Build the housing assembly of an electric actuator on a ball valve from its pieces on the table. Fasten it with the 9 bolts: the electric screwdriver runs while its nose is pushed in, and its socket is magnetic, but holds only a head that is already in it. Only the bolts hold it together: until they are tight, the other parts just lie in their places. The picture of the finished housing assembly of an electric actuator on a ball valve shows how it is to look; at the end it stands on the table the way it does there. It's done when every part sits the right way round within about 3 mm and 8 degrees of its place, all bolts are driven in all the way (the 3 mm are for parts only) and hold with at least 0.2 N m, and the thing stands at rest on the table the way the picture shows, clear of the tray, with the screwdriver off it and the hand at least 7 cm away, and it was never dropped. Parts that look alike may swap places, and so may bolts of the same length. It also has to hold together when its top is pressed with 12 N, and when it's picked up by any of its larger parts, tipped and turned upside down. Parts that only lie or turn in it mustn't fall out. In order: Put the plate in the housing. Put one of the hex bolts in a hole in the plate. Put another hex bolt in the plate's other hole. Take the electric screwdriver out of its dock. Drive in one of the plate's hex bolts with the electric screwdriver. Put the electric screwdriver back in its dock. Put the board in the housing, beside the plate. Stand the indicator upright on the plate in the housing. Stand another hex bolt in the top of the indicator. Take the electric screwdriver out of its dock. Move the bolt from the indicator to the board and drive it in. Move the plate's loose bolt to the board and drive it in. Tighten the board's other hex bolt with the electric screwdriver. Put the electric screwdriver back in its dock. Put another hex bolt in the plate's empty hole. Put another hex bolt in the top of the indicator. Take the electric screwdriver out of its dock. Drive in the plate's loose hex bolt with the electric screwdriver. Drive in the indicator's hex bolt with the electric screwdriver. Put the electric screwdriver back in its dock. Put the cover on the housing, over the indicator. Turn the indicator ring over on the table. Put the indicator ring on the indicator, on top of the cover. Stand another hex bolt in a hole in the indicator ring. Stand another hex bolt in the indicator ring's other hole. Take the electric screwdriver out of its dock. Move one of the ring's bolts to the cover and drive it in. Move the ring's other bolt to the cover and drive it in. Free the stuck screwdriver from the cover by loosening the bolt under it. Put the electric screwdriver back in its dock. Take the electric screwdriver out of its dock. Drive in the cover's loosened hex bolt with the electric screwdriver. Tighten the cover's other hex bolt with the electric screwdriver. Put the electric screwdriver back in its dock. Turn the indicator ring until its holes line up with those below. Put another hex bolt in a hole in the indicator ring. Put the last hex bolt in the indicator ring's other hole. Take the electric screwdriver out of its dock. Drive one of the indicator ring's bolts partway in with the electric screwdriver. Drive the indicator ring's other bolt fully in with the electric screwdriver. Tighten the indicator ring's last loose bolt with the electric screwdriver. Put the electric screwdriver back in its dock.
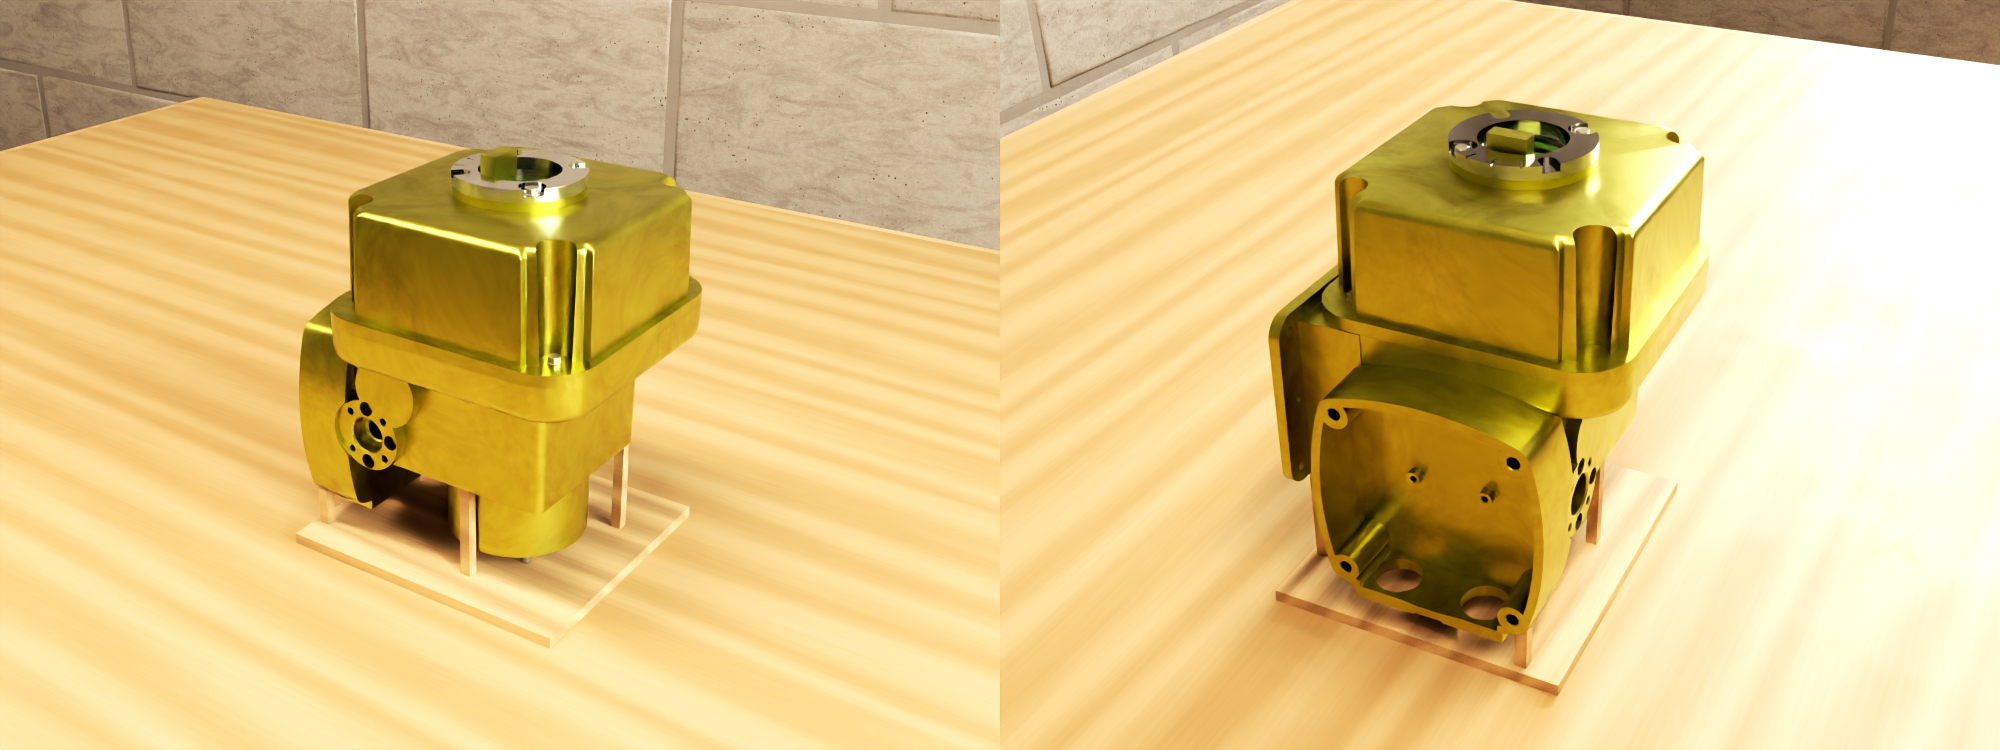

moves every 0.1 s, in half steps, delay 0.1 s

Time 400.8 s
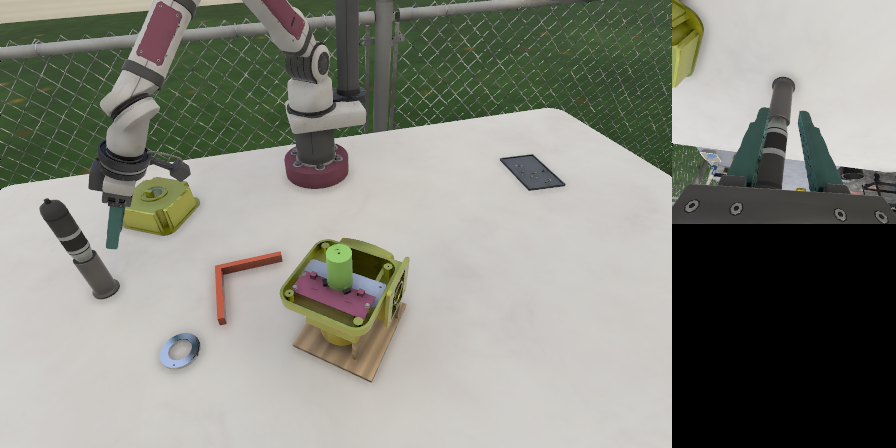C541 R405609372454589494530509405019

R608512503525446509500
R611512504526446511500
R612514501525446512500
R611514499525446512500
R609512505525444512500
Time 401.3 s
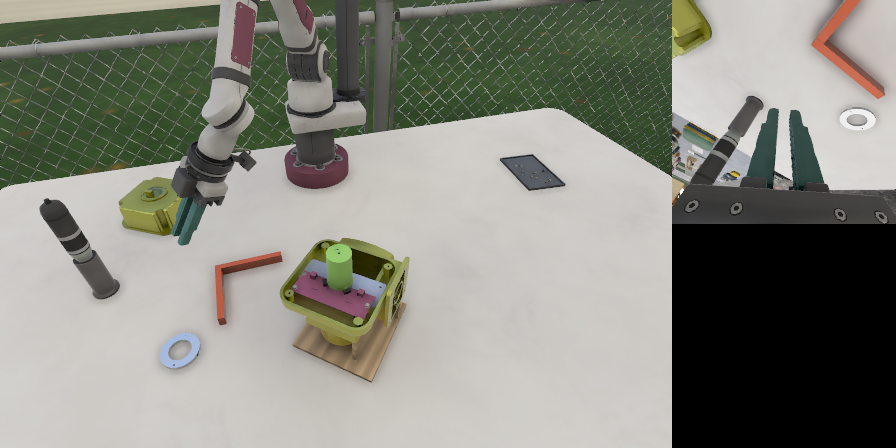C541 R433612372448584489568533434012

R609510509523444513500
R608510510522444515500
R608510510523444517500
R609510509523444517500
R612510510521444518500
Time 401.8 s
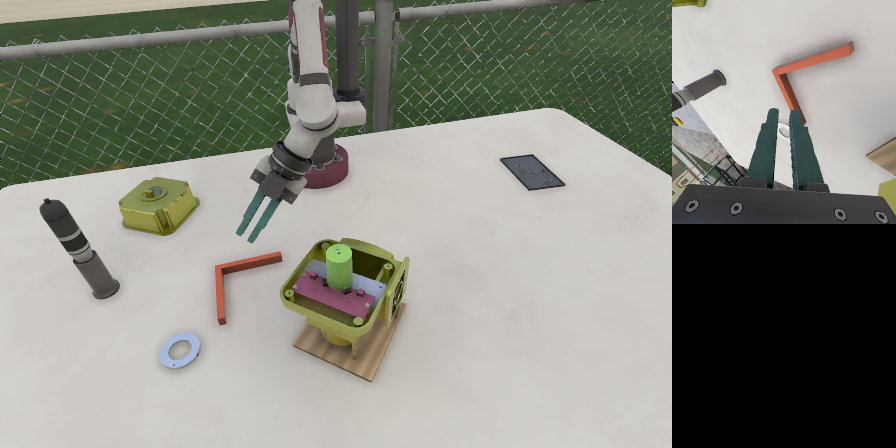C541 R461614375443579477582554482012

R612510514519444519500
R612508517519444519500
R609508516520444521500
R607510517519442522500
R606510520517442523500
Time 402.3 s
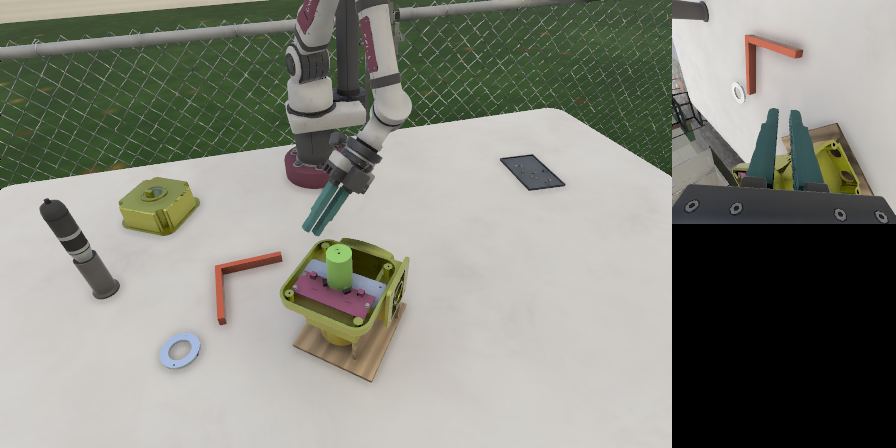C541 R490616379443572461566569531012

R608510523515442524500
R609510525514442526500
R610510527513442527500
R608510528511442528500
R607508529511444528500
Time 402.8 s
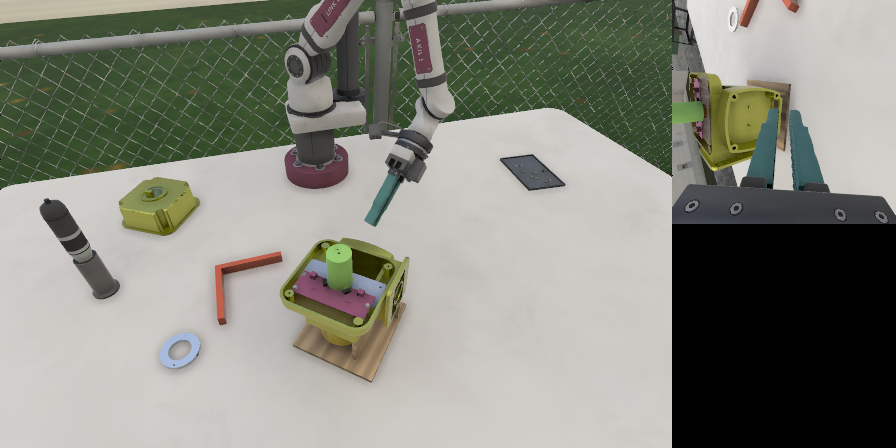C541 R518618386451564441523575563012

R608508532509444529500
R610510536506442528500
R610510539505440529500
R609510541503442530500
R608510544501442531500
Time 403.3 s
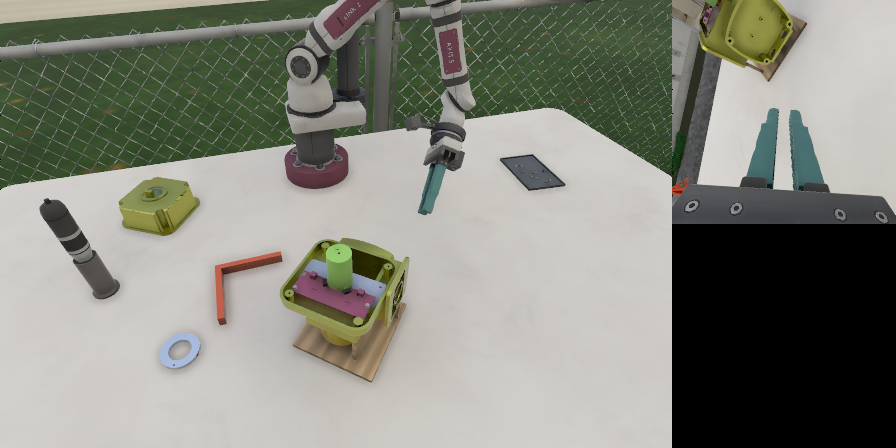C541 R546620396469556423469570564012

R607512547500442530500
R607512551497442529500
R606510554496442530500
R606508557494444531500
R605510559491444530500
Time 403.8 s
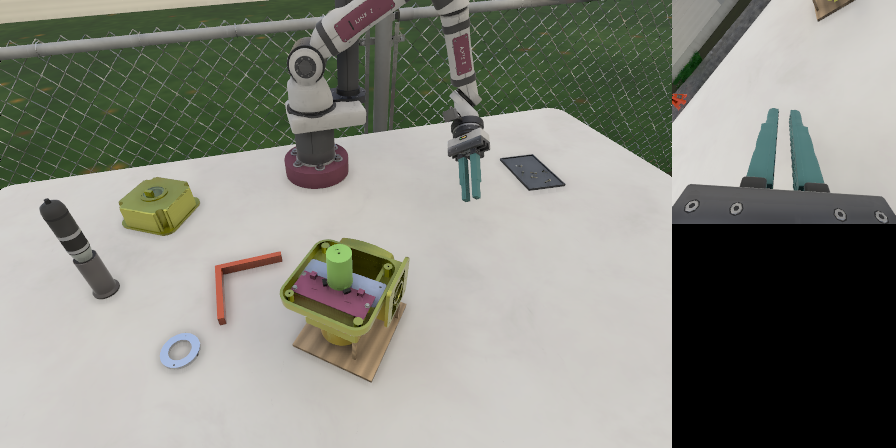C541 R573623410496549413425556535012

R604512562488442529500
R601512566487442527500
R599512569487444525500
R598512568485444526500
R596510568482444526500
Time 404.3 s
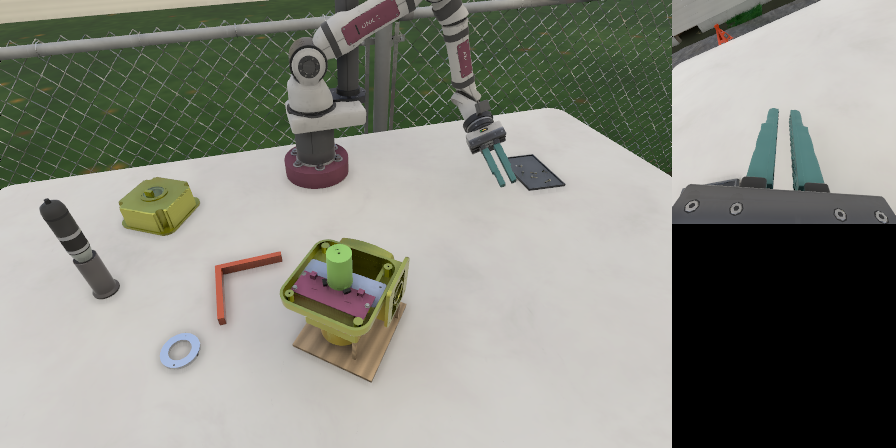C541 R599626427528541413407535487012

R594508569481444524500
R596508573480444522500
R597508575479444520500
R590512574480448518500
R578516569481452515500
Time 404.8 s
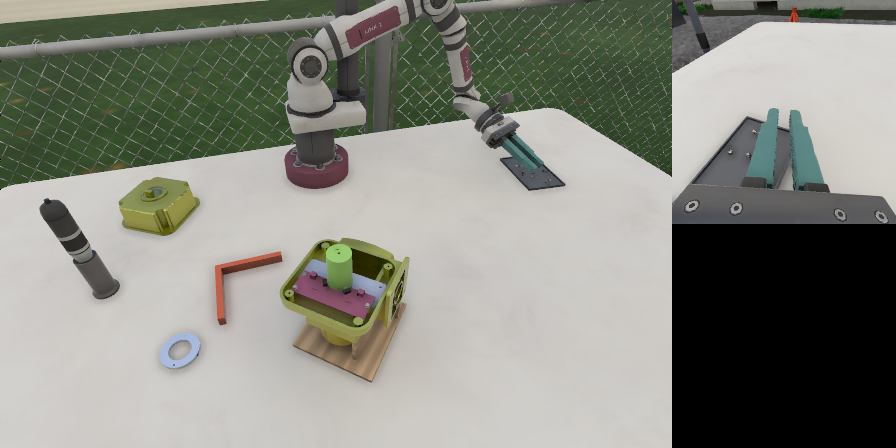C541 R623628445558535427420511441012

R560520552485462510500
R540522535490474507500
R519520519496486505500
R508514507498494501500
R503508501
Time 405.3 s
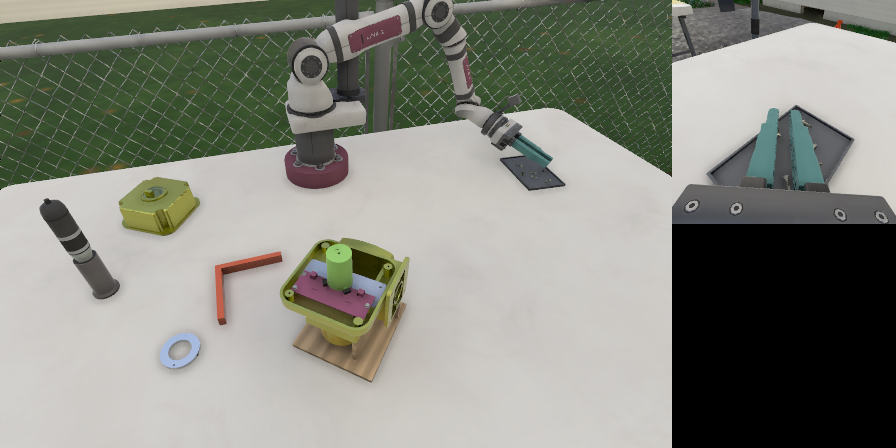C541 R632633453569534436432501427012

hold
hold
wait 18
R499502503500496500500
R498506505500490500500
R497510506500486500500
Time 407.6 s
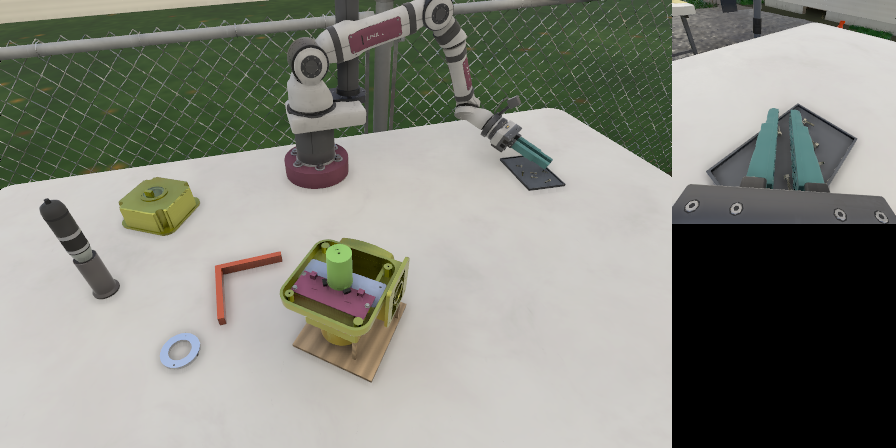C541 R632633454571534438434501425012

R498516508500482500500
R497520506500484500500
R497520504500490500500
R498514501500494500500
R500508500
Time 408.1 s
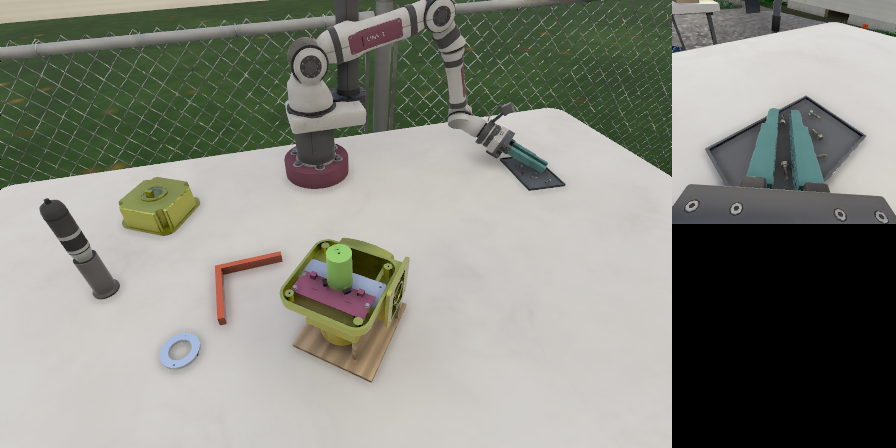C541 R631637455578533447443501418012

R500504500
hold
R500502500500500500488
hold
hold
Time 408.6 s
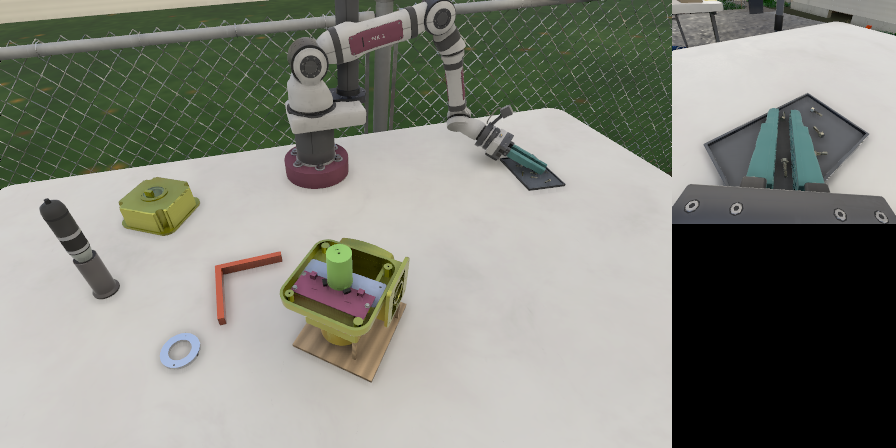C541 R631638455578533447444501417005

hold
hold
hold
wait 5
R500502500501500502515
R500502500501500502508
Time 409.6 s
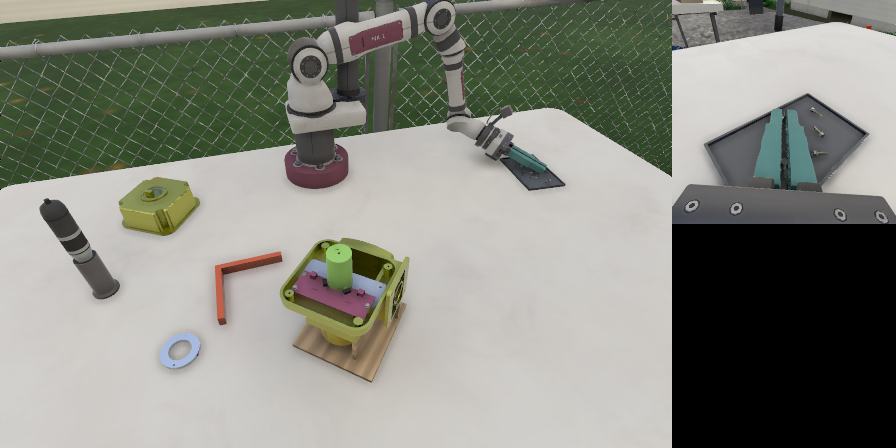C541 R631638455578533447444501417004

hold
hold
hold
hold
hold
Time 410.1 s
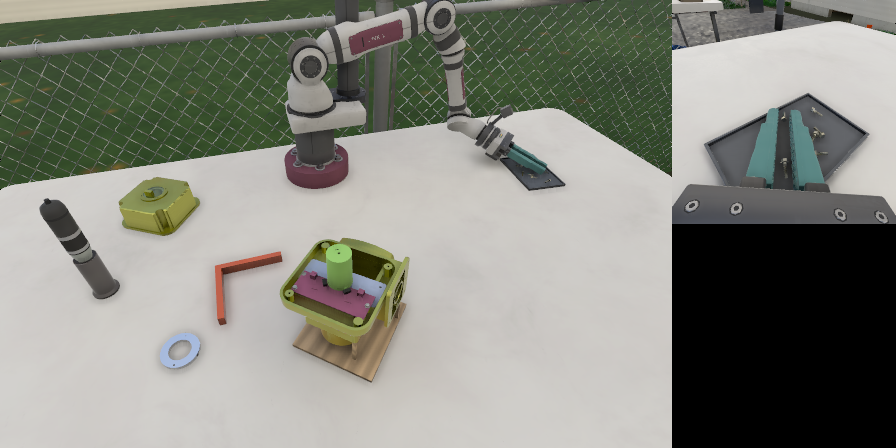C541 R631638455578533448444501417012

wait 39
R500500500
R500494500
R500486500500502500500
R500474500500504500500
R500470500500508500500
R500476500500510500500
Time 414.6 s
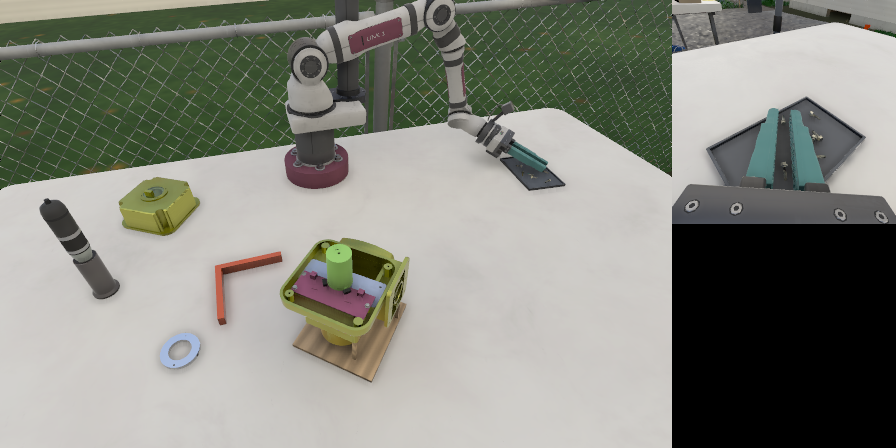C541 R631634455577534446443501418012

R500486500500508500500
R500500500500506500500
R500506500
hold
hold
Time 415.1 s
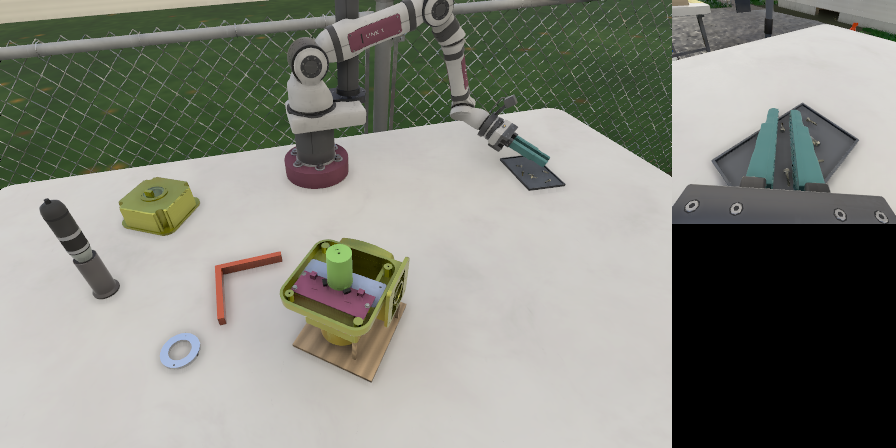C541 R631633455574534442438501421012

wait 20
R500502500
R500506500500496500500
R501510497500494500500
R503516496500492500500
R504518498500492500500
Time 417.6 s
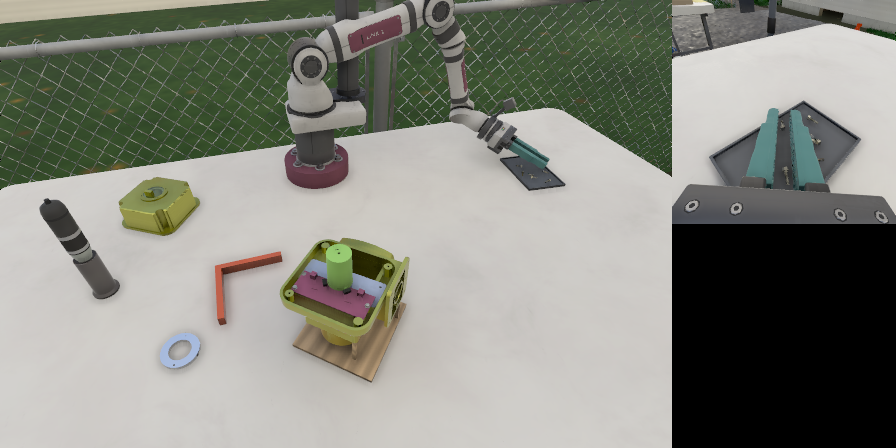C541 R631635455576534445441501419012

R502518499500492500500
R502516499
R500512500
hold
hold
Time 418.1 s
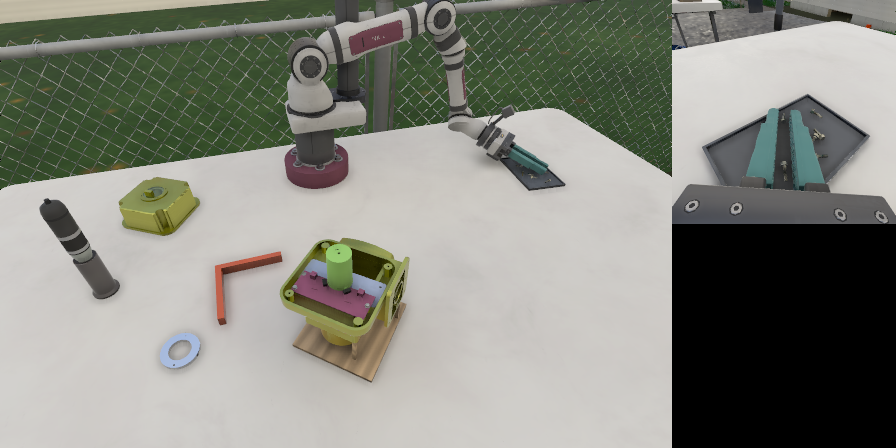C541 R632638455578533447444501417012

R499502498500500500488
hold
hold
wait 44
R501498502
R501492502
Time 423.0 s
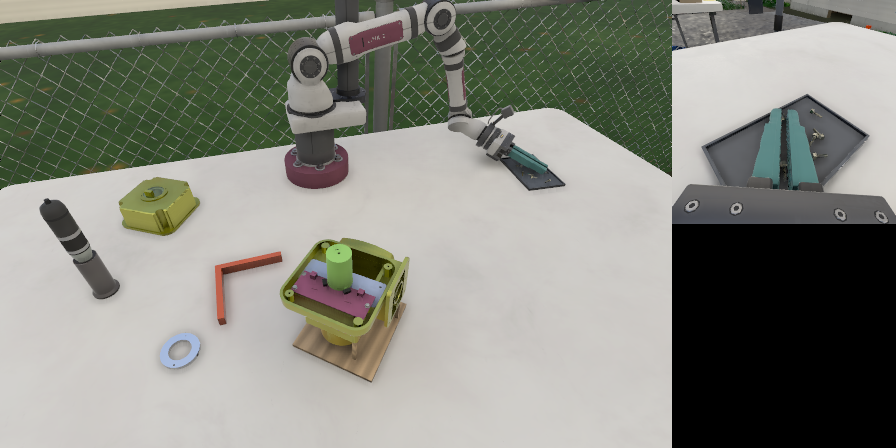C541 R632638454578533447444501417006

R499480494500504500500
R494468481502510499500
R485458460503522496500
R475454441504534495500
R463454422506548494500
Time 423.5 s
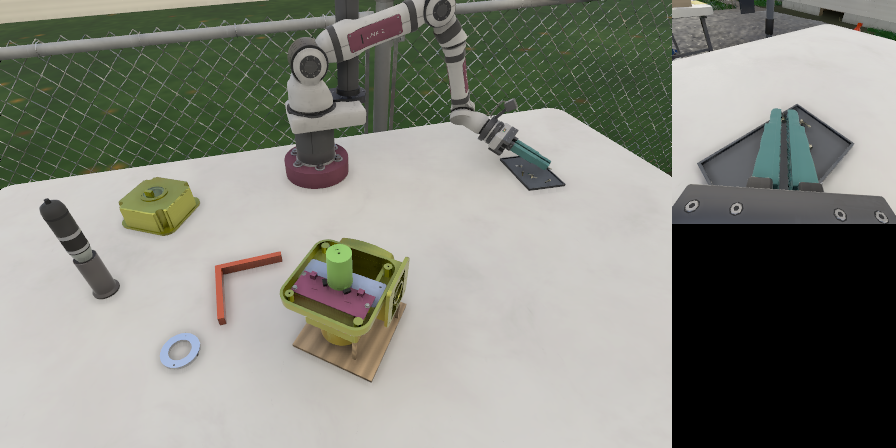C541 R630631449573533440436503423006

R449458409509560491500
R437464404510566490500
R425468404510568490500
R421468409513568491500
R420470411513568491500
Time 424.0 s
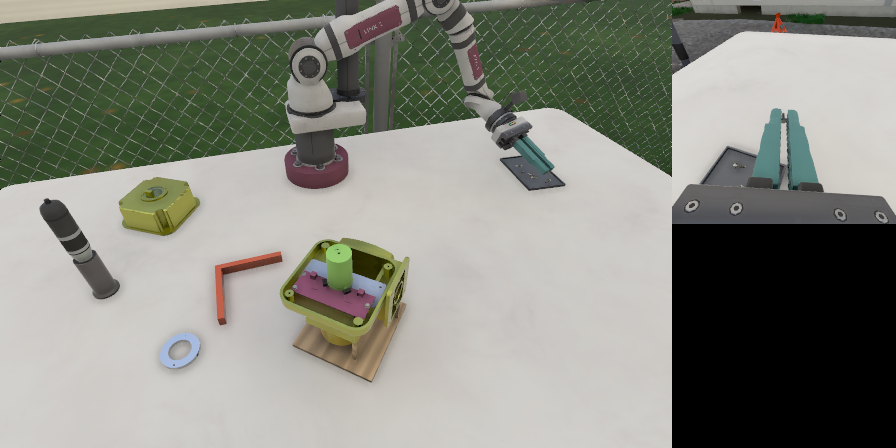C541 R614621426536536414407515467006

R420470416514568488500
R418474419516566487500
R418472424516566487500
R418470428517564486500
R419470430518564483500
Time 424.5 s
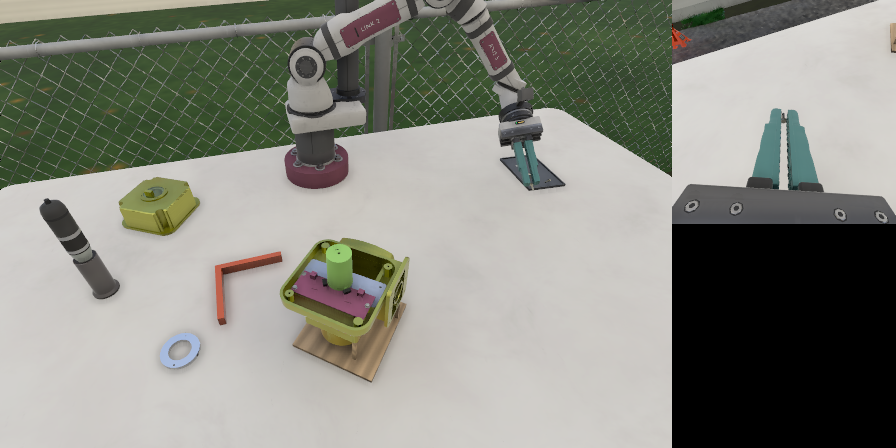C541 R594614405489548413407526526006

R421472429517562482500
R421474429519560481500
R419476430518560479500
R417476431519558476500
R418478433518556474500
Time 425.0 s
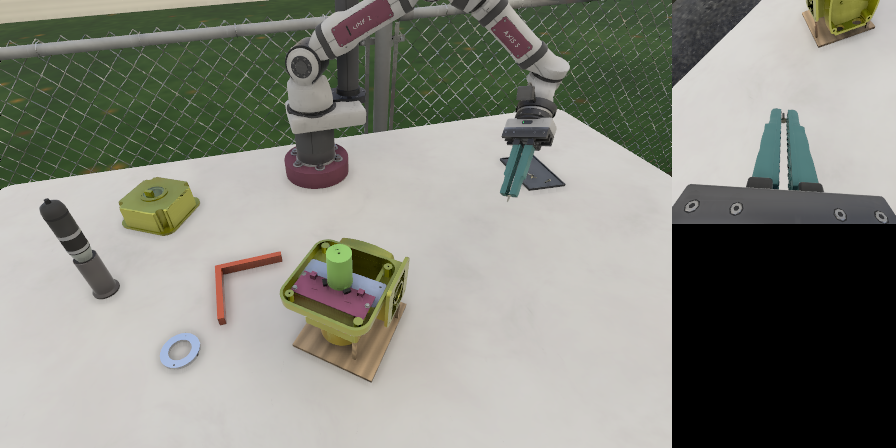C541 R573607387458567439440531574006

R420480436517554473500
R421480438514552472500
R421480438513552470500
R423484437511550467500
R425486436510548465500
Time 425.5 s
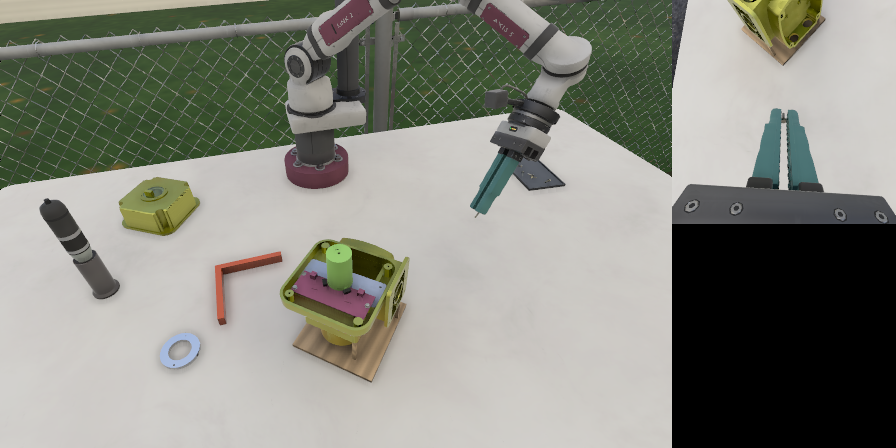C541 R553602370457586472491527596006

R423486437510546463500
R421486438507544462500
R421486438505544463500
R420486441502542462500
R419486444499540460500
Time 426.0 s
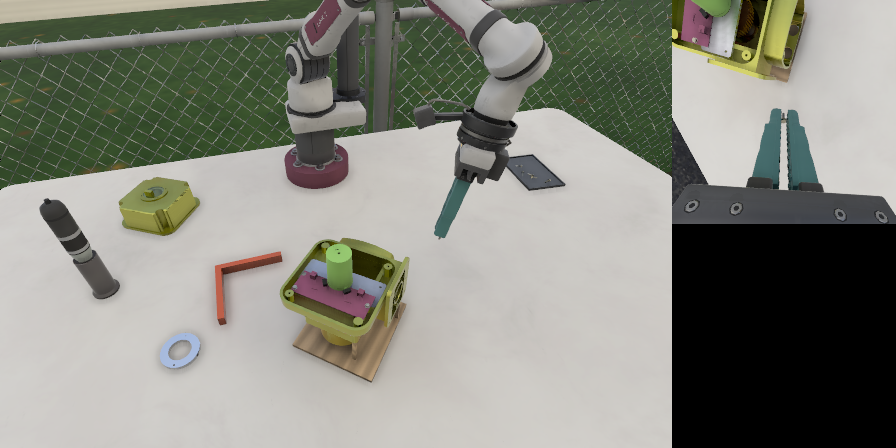C541 R533598353482598492538514592006

R421494450495536462500
R422502453495534466500
R433510464495528473500
R448520476496518480500
R468526488496510488500
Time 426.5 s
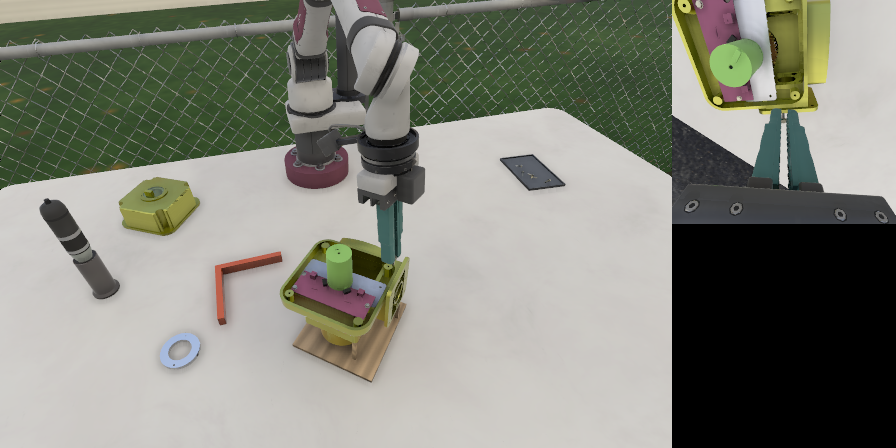C541 R514598341511599490565500576006

R485528494
R495522498500502500500
R499514498
R502506499
hold
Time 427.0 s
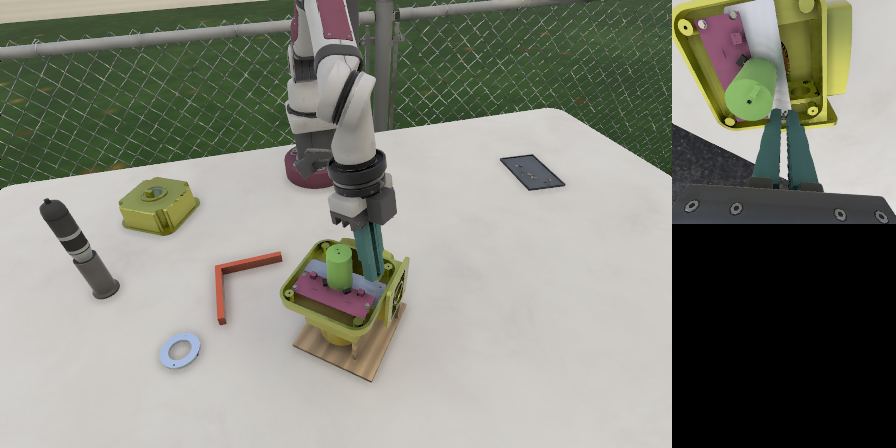C541 R510603340514598489568498574006

hold
R500500500
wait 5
R503504501
R504508500
R504508500
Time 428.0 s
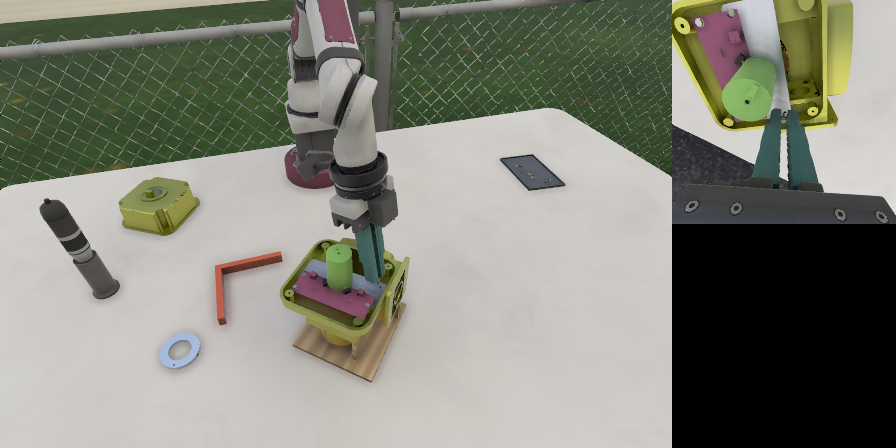C541 R511604340514598489567499574006

R502506499
R502506499
R502506499
hold
R501502497
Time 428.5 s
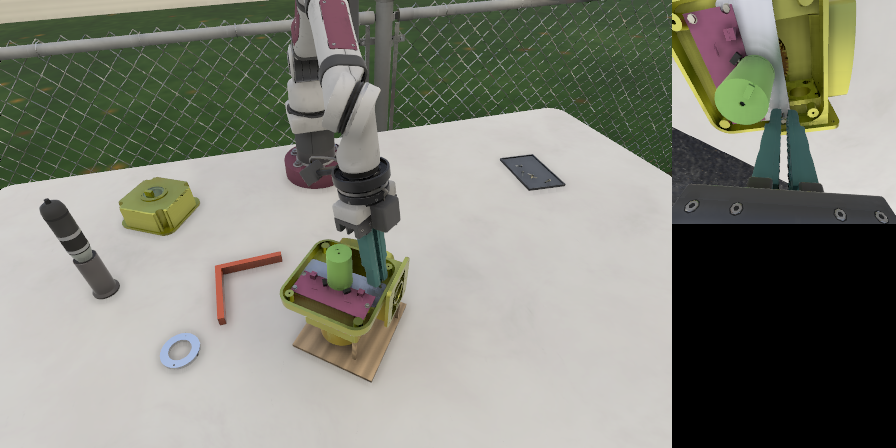C541 R512606340514598489567498574006

R500500500
hold
R499502503
R498500501
R496500500
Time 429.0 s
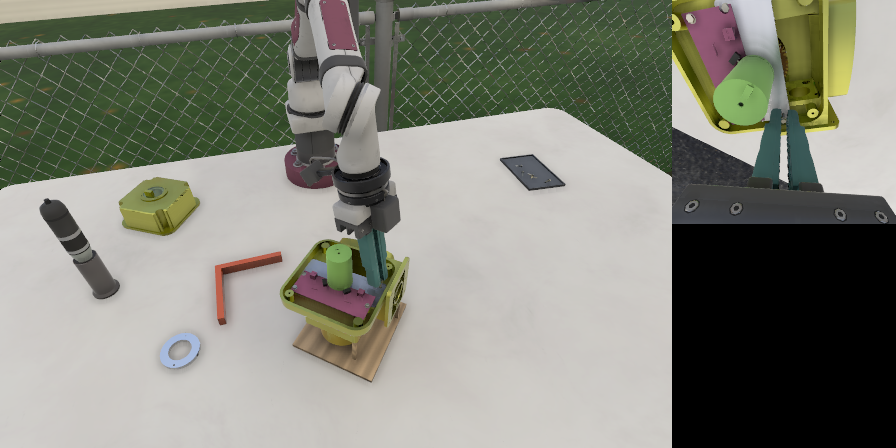C541 R512606340514598489568499574006

hold
R501502497
hold
R502504499
hold
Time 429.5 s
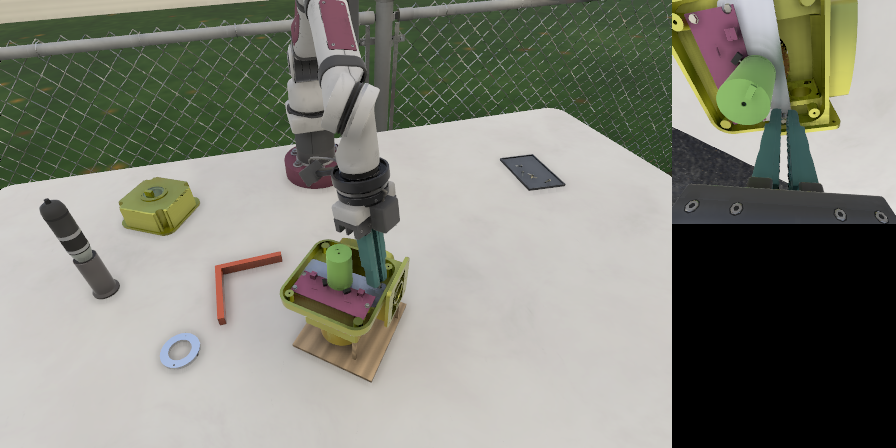C541 R511606340514598489567499574006

R501506502
hold
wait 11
R499502503
R499500503
R500498500
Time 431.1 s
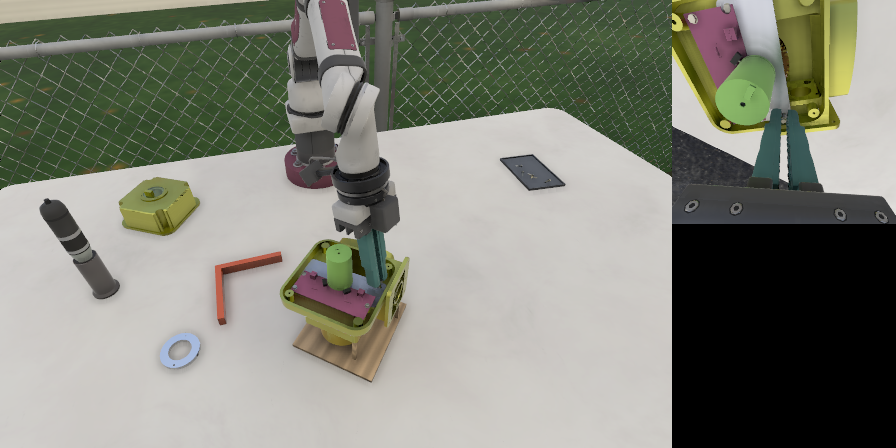C541 R511606340514598489568499574006

R502496499
hold
R500496500
hold
hold
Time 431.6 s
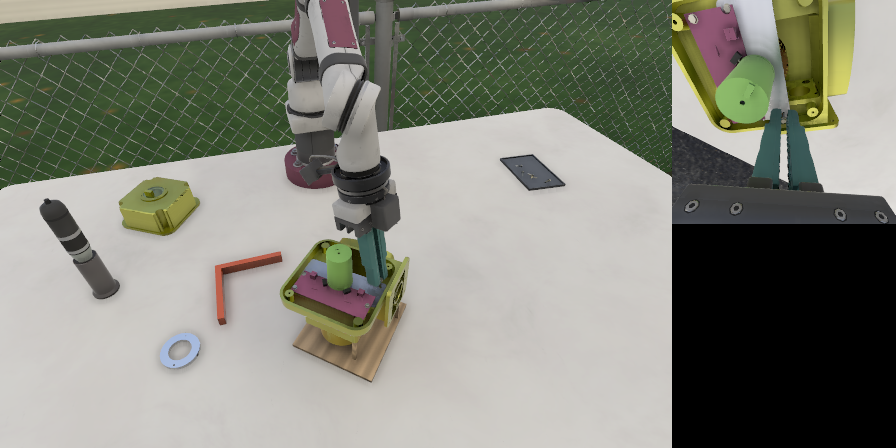C541 R511605340514598489567499574006

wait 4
R500502500
hold
R502504499
hold
R500504500
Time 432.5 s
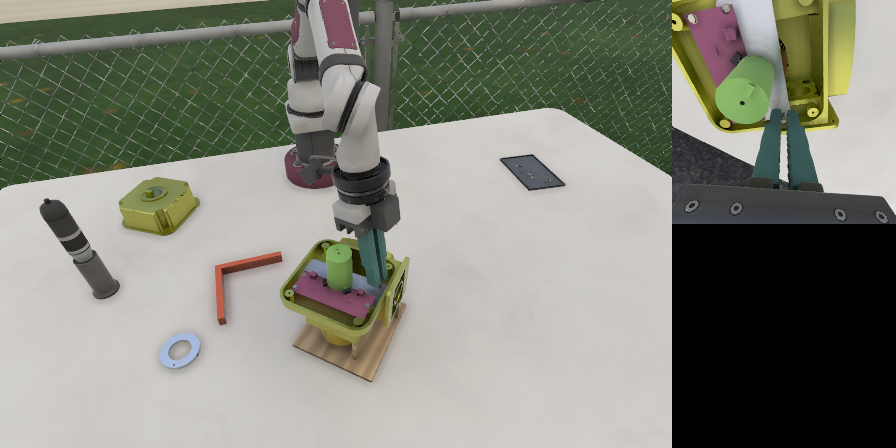C541 R512606340514598489567499574006

R499502498
hold
R502500499
R501502502
R499502503
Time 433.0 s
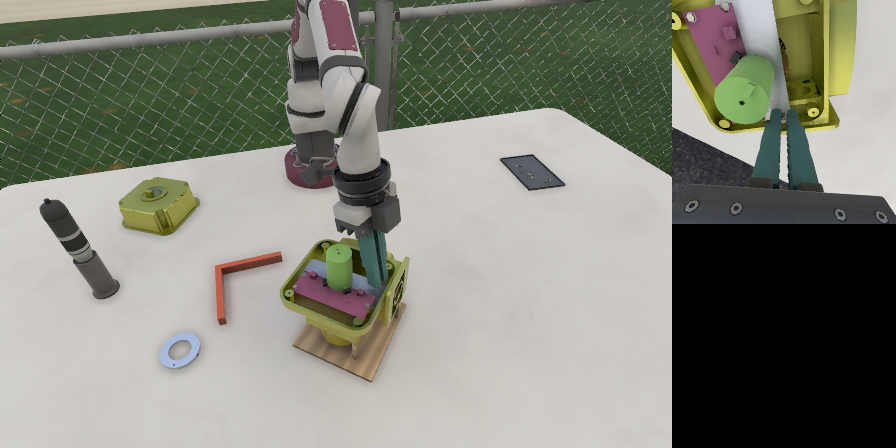C541 R512606340514598489567499574006

hold
R497500499
R496500497
R498500496
hold
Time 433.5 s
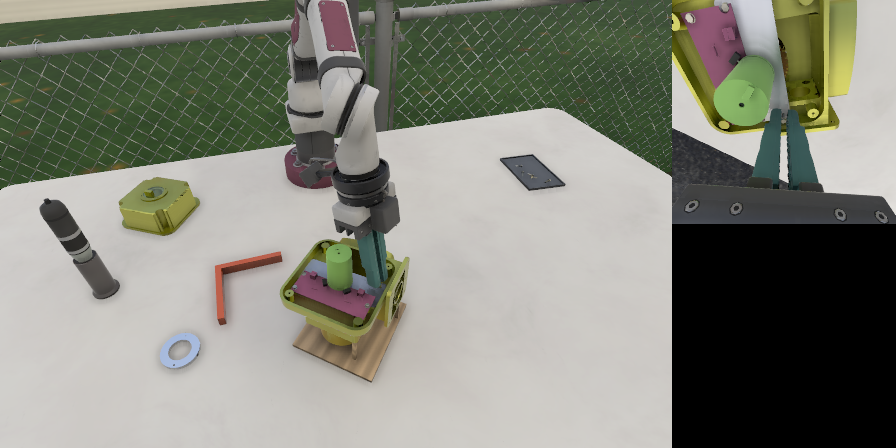C541 R512606340515598490567498574006

R499502498
hold
R500502500
hold
R499502498
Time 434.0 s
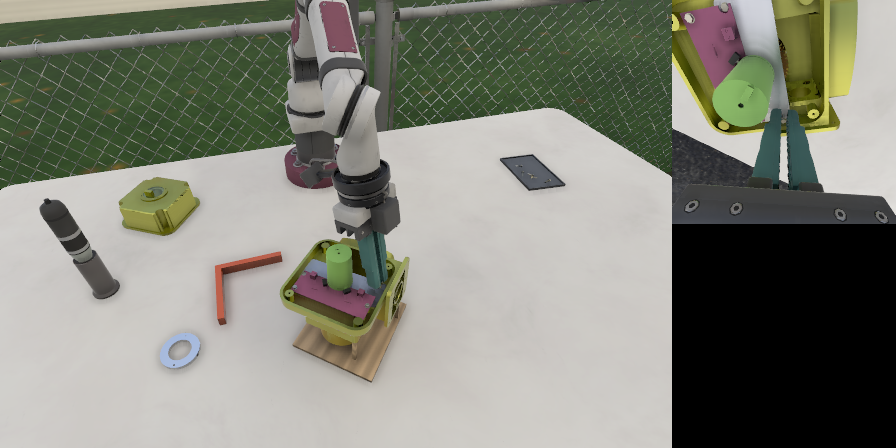C541 R512607340514598489568499574006

hold
hold
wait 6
R500502500
R500504500
R500504500
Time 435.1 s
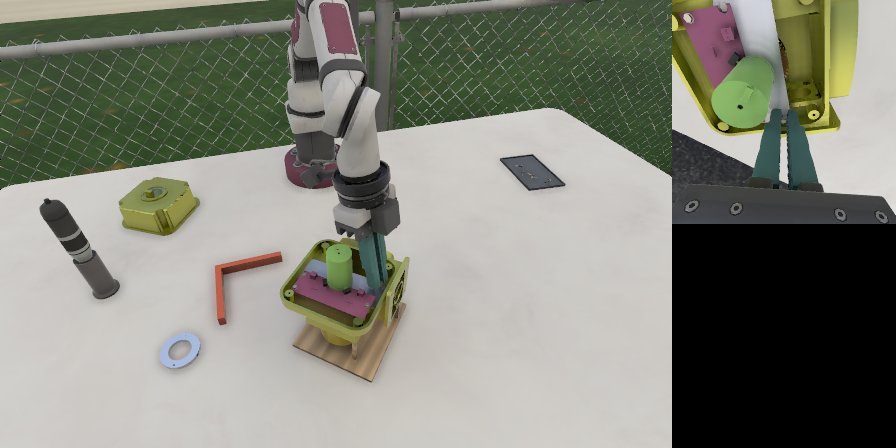C541 R512607340514598489567499574006

R500504500
R500504500
R501504497
hold
R502502499
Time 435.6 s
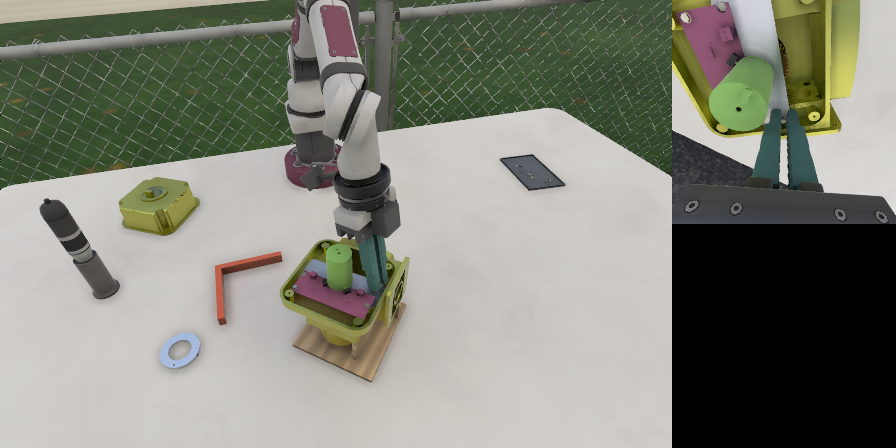C541 R512608340514598490567498574006

R501502502
R499502503
R498502501
R497502499
hold
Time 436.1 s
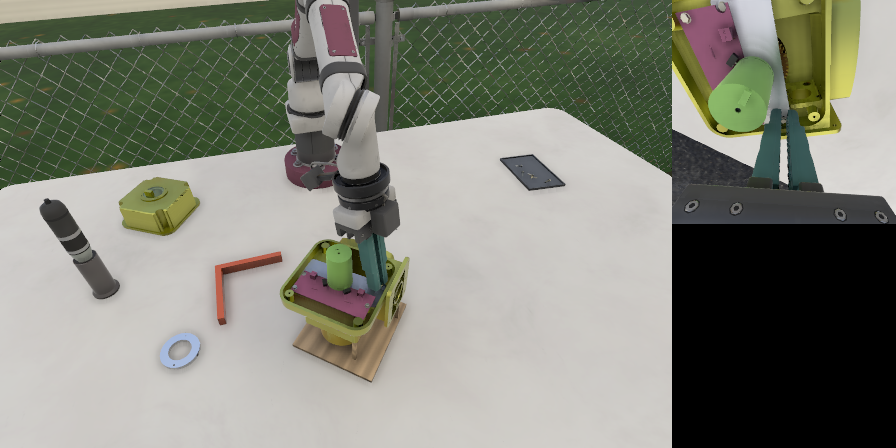C541 R512608340515598489567498574006

R499502498
hold
R500502500
hold
hold
hold
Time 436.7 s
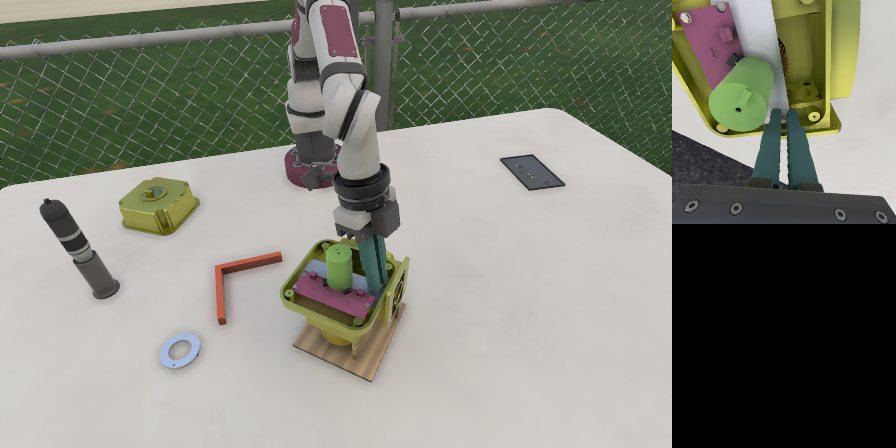C541 R512608340514598489567499574006

hold
hold
R500502500500500500514
R500502500500500500504
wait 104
R498498501
R498494501
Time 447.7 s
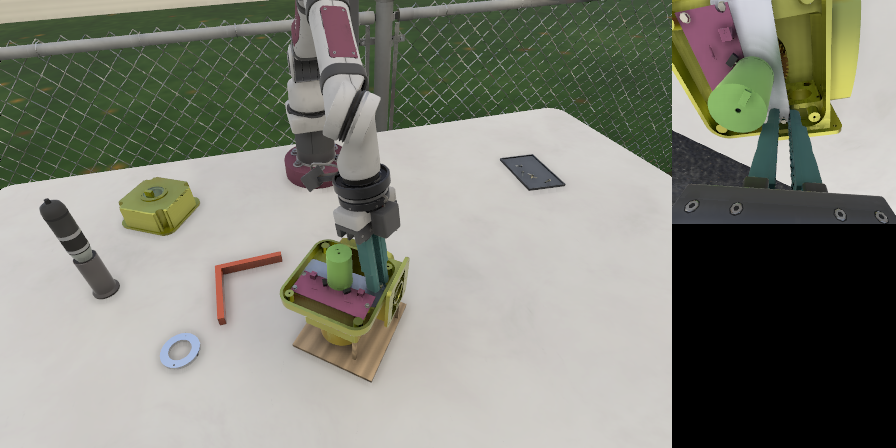C541 R512608340514598489567499574010

R498490501
R498484501
R505478509500500500505
R515474519500498500500
R529476537503496501500
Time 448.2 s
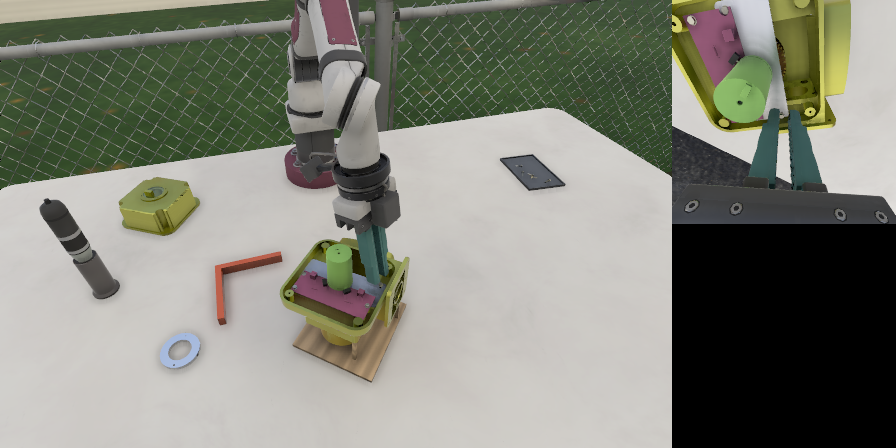C541 R513603342514598489567499574015

R545480553503496501497
R557486567504494500500
R566494576504492500500
R571502577505492502500
R575508580507494501500
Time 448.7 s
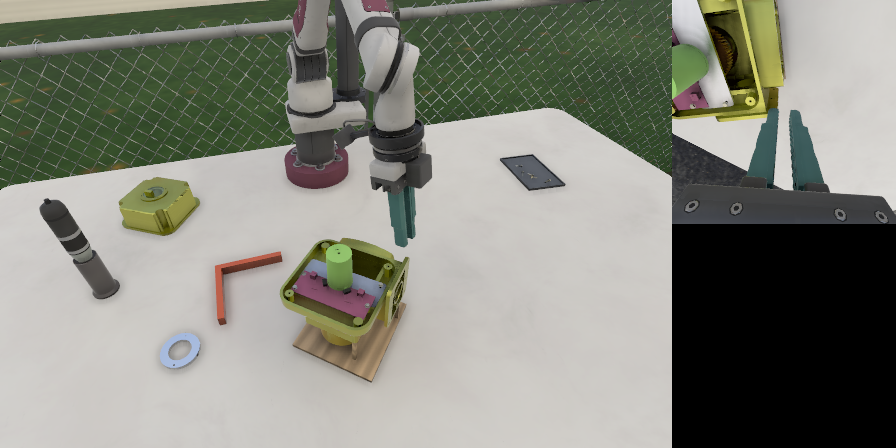C541 R527601359514599492563498578012

R575510580507494501500
R575512580505492502500
R574516578505492502500
R571518577505492502500
R571520580505492502500
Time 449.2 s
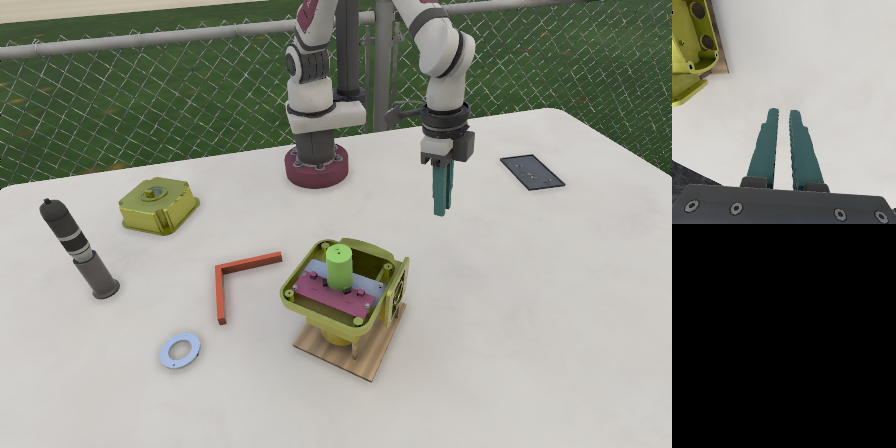C541 R546604380511599497558496581012

R571518580504494500500
R571518580504494500500
R571518580505492502500
R569518581505492502500
R571520580503494501500
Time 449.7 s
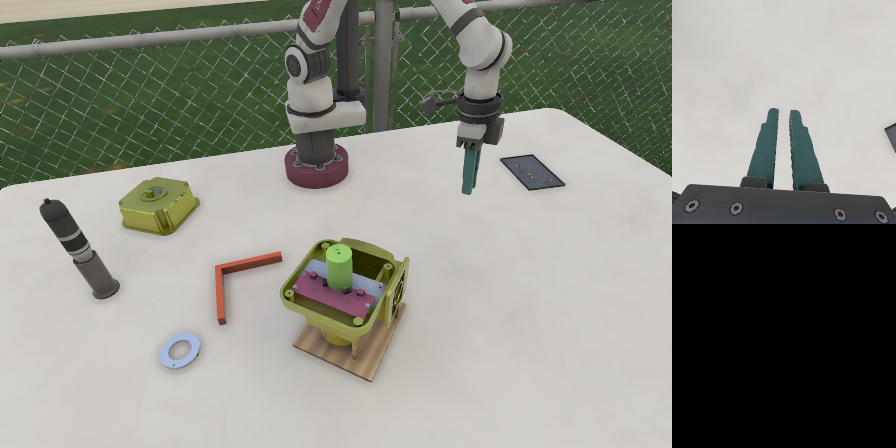C541 R564609400509600500553495584012

R572522582503494501500
R573522581504492503500
R572522582504492503500
R573524581503494501500
R573524581503494501500
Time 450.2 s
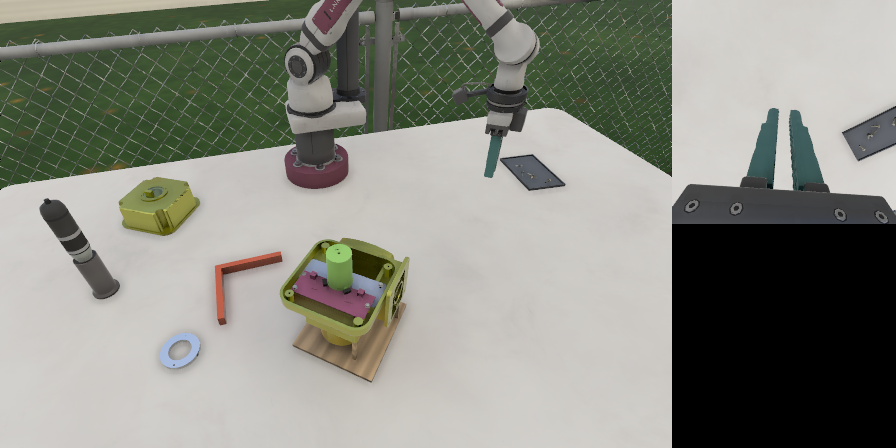C541 R582615422505600501548496587012

R572522579503494501500
R572522579500494500500
R571522577500494500500
R571522577501492502500
R571524577501492502500
